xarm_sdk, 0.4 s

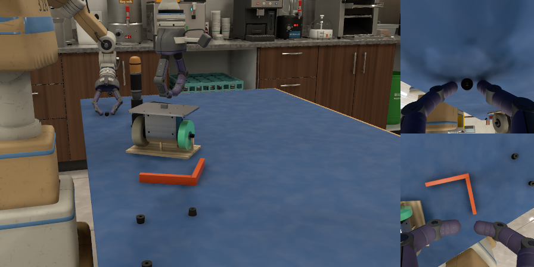R 362 -266 957, -1 0 -100, -64 -77 1, 15, tips 0 -16 130, 0 16 131. L 264 443 776, -11 -65 -75, 99 -17 1, 25, tips 0 21 146, 0 -21 147. Base. Camera 167 -1175 1139, 26 93 -27, 96 -27 0
right.set_servo_cartesian([362.2, -266.1, 956.7, 179.6, 0.2, -39.6])
right.set_gripper_position(100)
right.move_thumb(0.0, -15.8, 129.9)
right.move_index(0.0, 15.7, 130.5)
left.set_servo_cartesian([264.0, 442.8, 776.0, 179.6, 41.1, 79.8])
left.set_gripper_position(170)
left.move_thumb(0.0, 21.2, 146.1)
left.move_index(0.0, -20.7, 146.7)
base.move(0.0, 0.0, 0.0)

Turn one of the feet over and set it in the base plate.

right.set_servo_cartesian([361.8, -266.3, 956.7, 179.6, 0.2, -39.6])
right.set_gripper_position(99)
right.move_thumb(0.0, -15.4, 130.0)
right.move_index(0.0, 14.9, 130.5)
left.set_servo_cartesian([262.0, 436.8, 779.3, 179.9, 15.3, 80.1])
left.set_gripper_position(173)
left.move_thumb(0.0, 21.1, 146.1)
left.move_index(0.0, -21.5, 146.8)
